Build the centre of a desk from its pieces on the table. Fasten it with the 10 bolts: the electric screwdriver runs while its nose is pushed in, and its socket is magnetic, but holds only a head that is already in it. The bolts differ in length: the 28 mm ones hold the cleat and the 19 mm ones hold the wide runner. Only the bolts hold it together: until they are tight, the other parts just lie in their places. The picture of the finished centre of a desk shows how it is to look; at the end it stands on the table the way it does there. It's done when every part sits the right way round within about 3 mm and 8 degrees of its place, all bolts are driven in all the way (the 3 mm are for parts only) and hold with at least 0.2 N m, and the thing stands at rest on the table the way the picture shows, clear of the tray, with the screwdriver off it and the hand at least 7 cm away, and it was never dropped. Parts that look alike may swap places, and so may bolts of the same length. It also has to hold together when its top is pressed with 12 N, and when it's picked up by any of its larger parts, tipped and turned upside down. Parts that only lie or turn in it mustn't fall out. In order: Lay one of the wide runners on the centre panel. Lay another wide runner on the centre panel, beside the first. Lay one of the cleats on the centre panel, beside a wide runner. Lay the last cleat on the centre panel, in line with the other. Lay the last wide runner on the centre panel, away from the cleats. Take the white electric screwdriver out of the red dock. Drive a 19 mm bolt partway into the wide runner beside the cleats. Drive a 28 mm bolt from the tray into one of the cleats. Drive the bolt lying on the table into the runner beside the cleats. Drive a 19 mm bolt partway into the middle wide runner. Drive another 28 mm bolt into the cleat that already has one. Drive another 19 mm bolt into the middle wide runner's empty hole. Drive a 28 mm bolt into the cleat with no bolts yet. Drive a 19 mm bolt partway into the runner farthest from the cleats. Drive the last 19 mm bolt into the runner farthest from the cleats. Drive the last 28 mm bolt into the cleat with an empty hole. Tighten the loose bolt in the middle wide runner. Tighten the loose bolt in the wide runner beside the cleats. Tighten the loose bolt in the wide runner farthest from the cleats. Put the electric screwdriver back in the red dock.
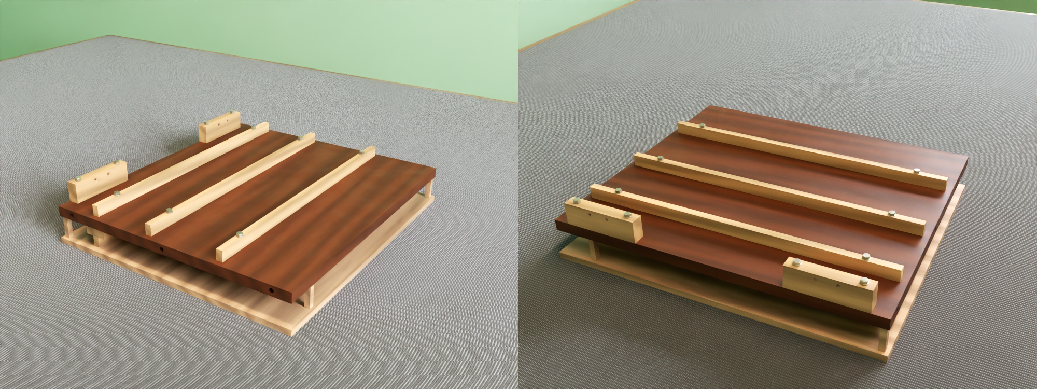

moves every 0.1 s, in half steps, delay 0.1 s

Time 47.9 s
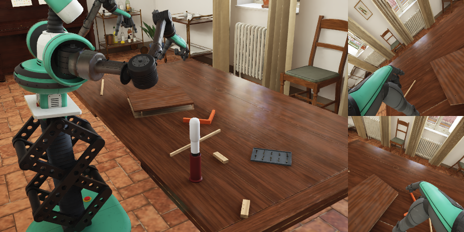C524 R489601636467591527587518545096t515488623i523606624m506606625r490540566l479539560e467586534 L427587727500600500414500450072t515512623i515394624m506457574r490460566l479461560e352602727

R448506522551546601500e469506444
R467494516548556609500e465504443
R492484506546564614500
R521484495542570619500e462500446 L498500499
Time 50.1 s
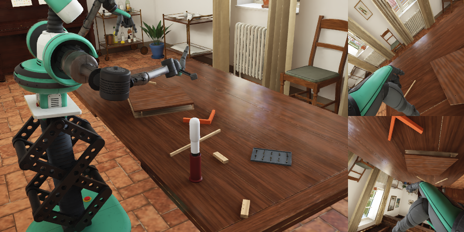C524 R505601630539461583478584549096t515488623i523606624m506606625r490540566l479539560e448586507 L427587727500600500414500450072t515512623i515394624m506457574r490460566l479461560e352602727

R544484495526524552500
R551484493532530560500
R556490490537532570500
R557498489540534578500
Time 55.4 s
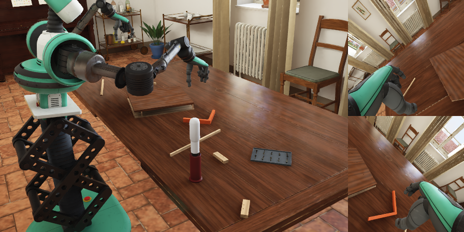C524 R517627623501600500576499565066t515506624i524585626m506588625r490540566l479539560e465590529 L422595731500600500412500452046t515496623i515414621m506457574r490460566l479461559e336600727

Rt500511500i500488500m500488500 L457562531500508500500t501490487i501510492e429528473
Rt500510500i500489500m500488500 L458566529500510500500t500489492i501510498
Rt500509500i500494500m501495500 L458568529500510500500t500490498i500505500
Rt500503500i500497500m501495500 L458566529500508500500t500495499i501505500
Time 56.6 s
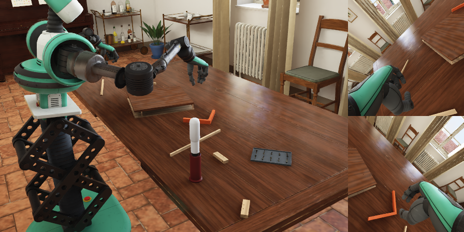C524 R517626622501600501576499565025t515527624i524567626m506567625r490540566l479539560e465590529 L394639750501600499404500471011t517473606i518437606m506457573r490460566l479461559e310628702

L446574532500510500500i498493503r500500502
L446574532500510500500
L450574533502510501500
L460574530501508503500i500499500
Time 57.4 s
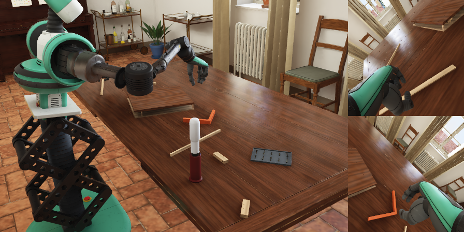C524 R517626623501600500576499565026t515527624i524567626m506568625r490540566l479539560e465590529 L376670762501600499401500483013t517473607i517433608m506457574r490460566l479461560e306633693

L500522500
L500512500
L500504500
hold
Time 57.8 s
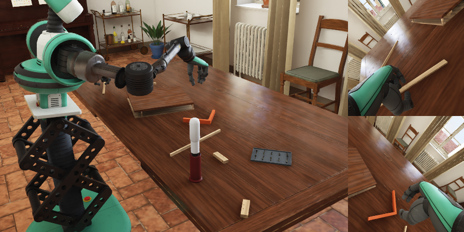C524 R517626622501600500576499565026t515527624i524567626m506568625r490540566l479539560e465590529 L376675763500600499401500483013t517473607i517433608m506457574r490460566l479461560e307634692

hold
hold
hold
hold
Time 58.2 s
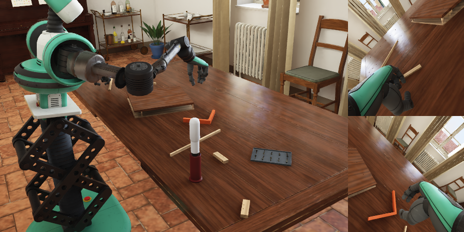C524 R517626622501600500576499565026t515527624i524567626m506568625r490540566l479539560e465590529 L376675763500600500401500483013t517473607i517433608m506457574r490460566l479461560e307634692

hold
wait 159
L500492500
L503484503500502500500
L506468513
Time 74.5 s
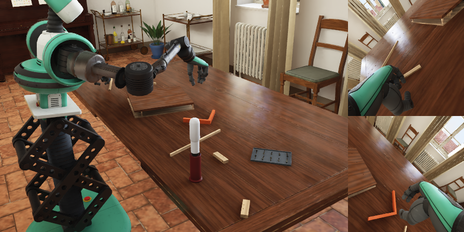C524 R517626622501600500576499565026t515527624i524567626m506568625r490540566l479539560e465590529 L376674763500600500401500483013t517473607i517433608m506457574r490460566l479461560e307634692

L513456524500504500500
L516452538499506502500
L521458548499508502500
L526486552
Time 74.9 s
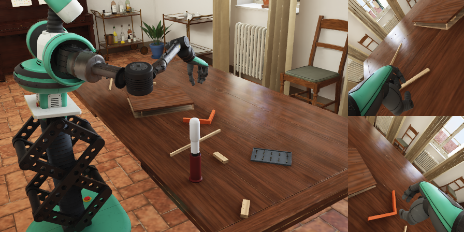C524 R517626622501600500576499565026t515527624i524567626m506568625r490540566l479539560e465590529 L378666769499600500401499487013t517473607i517433608m506457574r490460566l479461560e309630699

L528518552
L525540549501502498500
L520548545
L514544533503500499500
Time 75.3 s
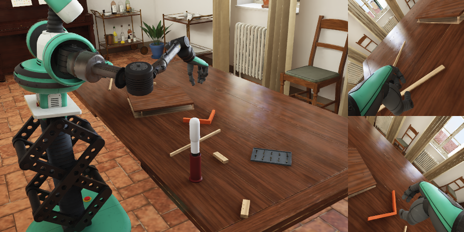C524 R517626622501600500576499565026t515527624i524567626m506568625r490540566l479539560e465590529 L384670780500600499401500489013t517473607i517433608m506457574r490460566l479461560e317626708

L510530520
L506516508
hold
hold
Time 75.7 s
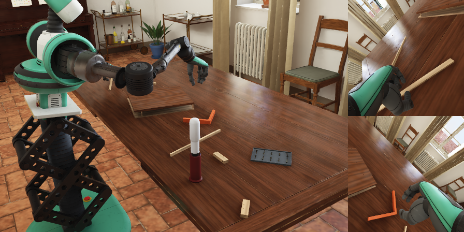C524 R517626623501600500576499565026t515527624i524567626m506568625r490540566l479539560e465590529 L386675784500600500401500489013t517473607i517433608m506457574r490460566l479461560e323626711

hold
L500500500
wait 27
L499500502
L499502504
L498506506
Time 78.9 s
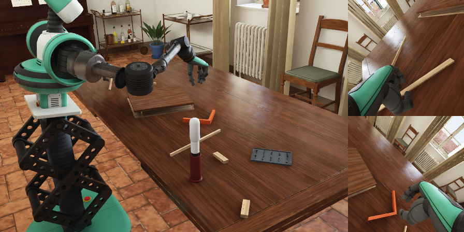C524 R517626622501600500576499565026t515527624i524567626m506568625r490540566l479539560e465590529 L386675784500600500401500489013t517473607i517433608m506457574r490460566l479461560e323626711

L499510504
L499510504
L499510504
L499510502
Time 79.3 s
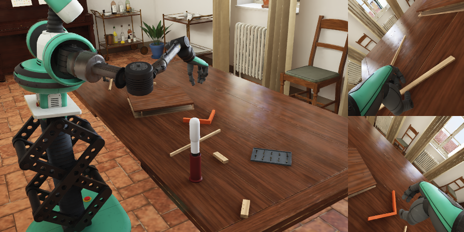C524 R517626623501600500576499565026t515527624i524567626m506568625r490540566l479539560e465590529 L385677785500600500401500489013t517473607i517433608m506457574r490460566l479461560e324626711

L500510500
L500510500
L499510502
L500500500
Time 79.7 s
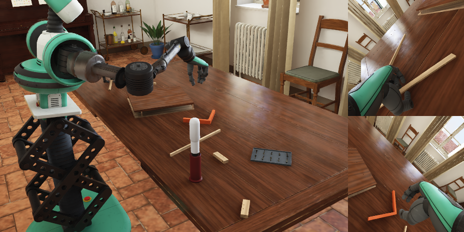C524 R517626622501600500576499565026t515527624i524567626m506568625r490540566l479539560e465590529 L385679785500600500401500489013t517473606i518434607m506457574r490460566l479461560e325627711

L498498499
hold
hold
hold
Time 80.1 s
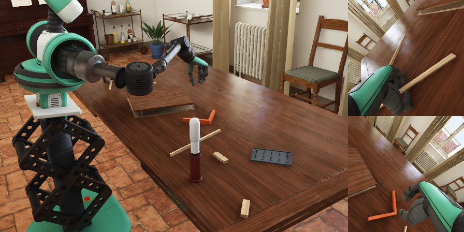C524 R517626622501600500576499565026t515527624i524567626m506568625r490540566l479539560e465590529 L385679785500600500401500489013t517473606i517433608m506457574r490460566l479461560e325627711

L500500500
hold
Lt500497500i500503500
L498500499t500499500i500501500
Lt500496499i500503499m500500498r500499498l500500498
Lt500494498i501505498m500500497r500500497
Li501505498m500500497r500500497l501500497
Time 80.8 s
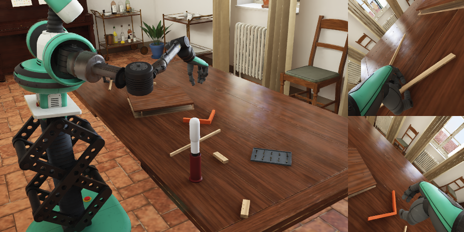C524 R517626622501600500576499565026t515527624i524567626m506568625r490540566l479539560e465590529 L385679785500600500401500489009t518470606i518436607m506457573r490460565l479461559e325627711

Lt501496499i501504499m500500497r500500497
Lt500497499i500503499m500500497r500500497l501499497
L500500500t500497499m500500497r500500497
L500502500t500497499i500503500m500500497r500500497l500500498
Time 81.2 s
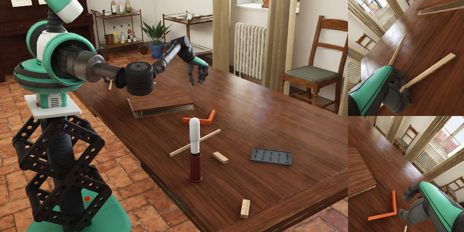C524 R517626622501600500576499565026t515527624i524567626m506568625r490540566l479539560e465590529 L385679785500600500401500489001t518464605i518441606m506457569r490460561l479460555e325627711

Lm500500497r500500497l500500498
L500504500t500499500i500502500m500500497l500500498
Li500501500m500499498r499499499l500499498
Lm500499500r499498500l500499500
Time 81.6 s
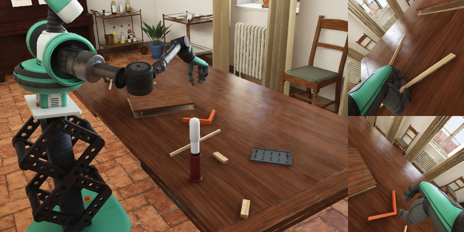C524 R517626622501600501576499565026t515527624i524567626m506568625r490540566l479539560e465590529 L385679785500600500401500489000t518464605i518441606m506457565r491460558l479460553e325627711

L500502500t501497499i501503499m500499500r500498500l500499500
Li501504499m500499499r500499499l500499499
Lt501495499i501505499r500499498
Lt500495499m500500498
Lr500499499l500500499
Lm500500499
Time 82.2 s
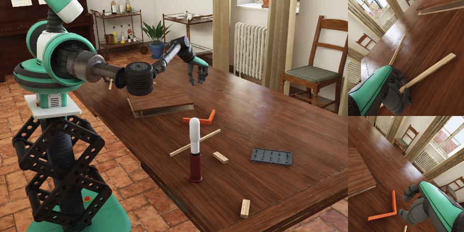C524 R517626622501600500576499565026t515527624i524567626m506568625r490540566l479539560e465590529 L385679785500600500401500489001t518464605i519442607m506455564r490458557l478458552e325627711

Li500505498
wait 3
Le506506496
hold
Li501505497
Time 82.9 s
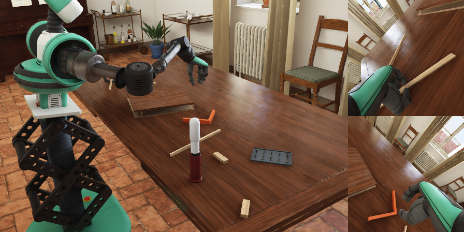C524 R517626622501600501576499565026t515527624i524567626m506568625r490540566l479539560e465590529 L385679785500600500401500489001t518464605i518442607m506455563r490457556l478458551e325627711

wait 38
Lt501496499
hold
hold
R491498507501498498500 L500498500
R481496517502496494500 L500488500
R461494526504490489500 L501472496498498499500t500495499i501506497
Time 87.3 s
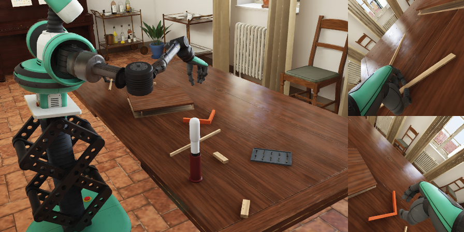C524 R516626623502600501576498566026t515527624i524567626m506568625r490540566l479539560e465590529 L385679785500600500401500489001t518464606i518442607m506455563r490457556l478458551e326627711

R443494535508486484500 L506456489496496501500t500495498
R426492546509482480500 L515452471490490503500
R414488556511480476500 L525452454486486504500t500494497
R410488561511478476500 L535458436479482505500
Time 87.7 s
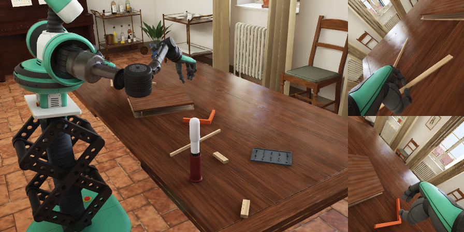C524 R504625632514599507567485573026t515527624i524567626m506568625r490540566l479539560e464591528 L387670781499600495401498484001t518465606i518442607m506455563r490457556l478458551e323626711

R413490560511478476500 L543462426476478506500
R415490559511478476500e509512522 L545464421475476506500
R415490561511480476500 L546464419475476506500
R415494561511480476500 L543464420473476505500
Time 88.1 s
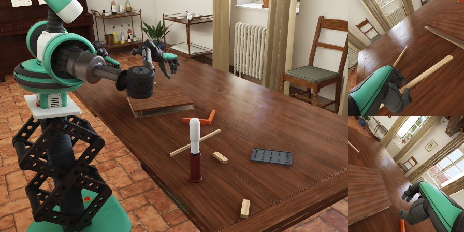C524 R486622645530594518550469580026t515527624i524567626m506568625r490540566l479539560e465594531 L396662765497598479405490469001t518465606i518442607m506455563r490457556l478458551e321628708

R415496559511478476500 L545462422473476505500
R415496559511478474500 L545462422473474505500
R417494560511478474500e510526556 L543464420474474508500
R419494560511478476500 L544466418474476508500
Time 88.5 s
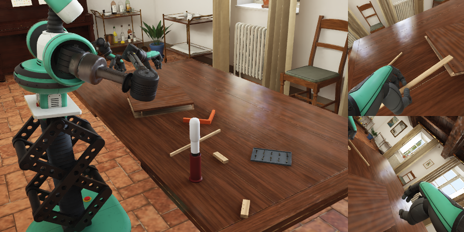C524 R468621658542585531531455584026t515527624i524567626m506568625r490540566l479539560e467600541 L406654747499592460413479455001t518464606i518442607m506455563r490457556l478458551e323631707

R422492557511478476500 L546466419473476505500
R421490555511478476500 L544466418473476505500
R420488557511478476500e498522565 L540466417475476506500
R418492558511478476500 L540466417475476506500
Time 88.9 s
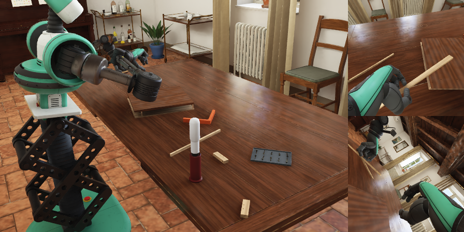C524 R452618671551574544508445583026t515527624i524567626m506568625r490540566l479539560e468606554 L415647729503583444423466446001t518464606i518442607m506455563r490457556l478458551e327634706

R418494558511480476500e492520571 L543466420473476505500
R427498555510482478500 L546466419472476507500e528502504
R444500550509484482500 L544464418474476508500
R469508540506488489500 L539466425477478505500e527500503
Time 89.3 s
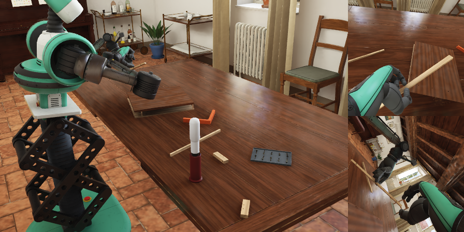C524 R436617684555562556487440579026t515527624i524567626m506568625r490540566l479539560e466610569 L425639711510571431435452441001t518464606i518442607m506455563r490457556l478458551e334636705

R492512529504494495500 L534472434480480503500e517494510
R506508519503498497500 L526482452484486503500
R506506513 L517488470489490502500
R504504506 L508492484
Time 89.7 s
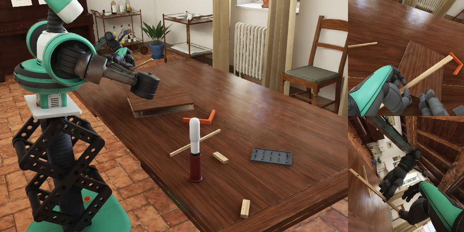C524 R434619690556558560482438577026t515527624i524567626m506568625r490540566l479539560e464612574 L432634698518562423445442440001t518464606i518442607m506455563r490457556l478458551e339635706

hold
hold
hold
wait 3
R500498500
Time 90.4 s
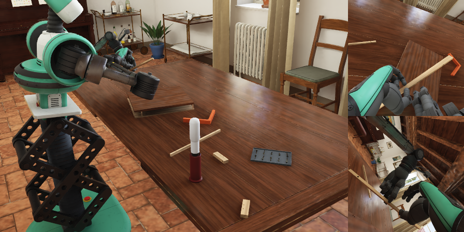C524 R434619690555558560482438576026t515527624i524567626m506568625r490540566l479539560e464612574 L433633697519561423445441440001t518464606i518442607m506455563r490457556l478458551e339636706

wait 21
Li501505498
hold
hold
Lt500494497
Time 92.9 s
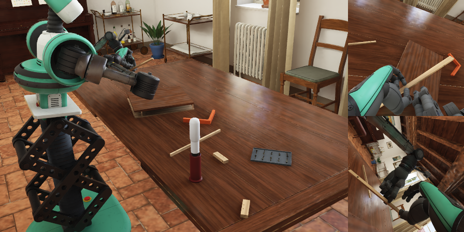C524 R434619690555558560482438576026t515527624i524567626m506568625r490540566l479539560e464612574 L433633697519561423445441440001t518464606i519442607m506455563r490457556l478458551e339636706

Li501506497
R502502501t500501500i500499500m500499500
R505508504505498504500
R510518508508496507500
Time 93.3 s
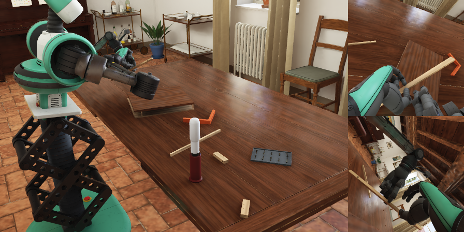C524 R435620690555558560482438576025t515527624i524567626m506567625r490540566l479539560e464612574 L433633697519561423445441440001t518464606i518442607m506455563r490457556l478458551e339636706

R515526512512496508500t500504499i500497499m500498499r500500498l500500499
R519528513512498508500t500504499m500498499r500500497l501500497e490520486
R516524514
R512516515m500499500r500500497l501500497
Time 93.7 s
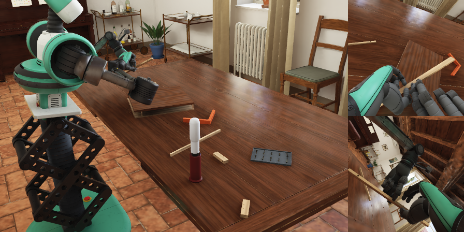C524 R438625693551556566484431571019t515530623i524564625m506565625r490540564l479539558e463616571 L433633697519561423445441440001t518464606i518442607m506455563r490457556l478458551e339636706

R505510510502500501500l500501498
R502504505r500501498
Rt500501500l500501499
hold
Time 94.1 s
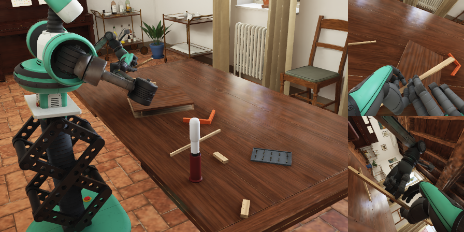C524 R439627695550556566484431570018t515532623i524564625m506564625r491541561l479540555e462618572 L433633697519561423445441440001t518464606i518442607m506455563r490457556l478458551e339635706

Ri500499500r499501499
Rm500499500
hold
Rt500501500
hold
Ri500499500
Rm500499500
hold
Rt500501500
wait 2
Ri500499500
hold
Rm500499500
hold
Rt500501500
hold
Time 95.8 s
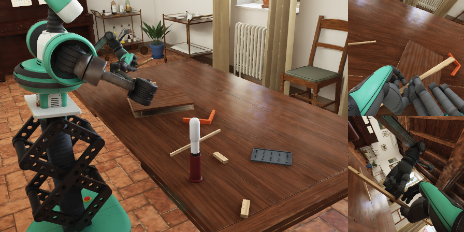C524 R439627695550556566484431570013t516534623i524561625m506562625r490541560l479540555e462618572 L433633697519561423445441440001t518464606i518442607m506455563r490457556l478458551e339635706

hold
Ri500499500
hold
Rm500499500
Rt500501500
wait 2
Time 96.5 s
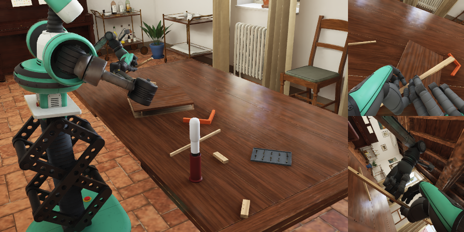C524 R439627695550556566484431570011t516535623i524560625m506561625r490541560l479540555e462618572 L433633697519561423445441440001t518464606i518442607m506455563r490457556l478458551e339635706

hold
Ri500499500
hold
hold
Rt500501500m500499500
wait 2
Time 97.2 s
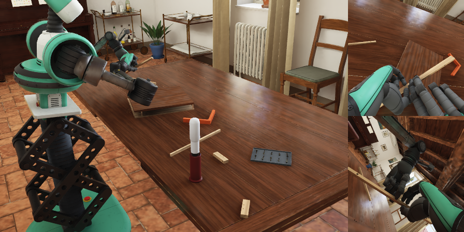C524 R439627695550556566484431570009t516535623i524559625m506560625r490541560l479540555e462618572 L433633697519561423445441440001t518464606i518442607m506455563r490457556l478458551e339635706

hold
Rt500501500i500499500
hold
Rm500499500
Rt500501500
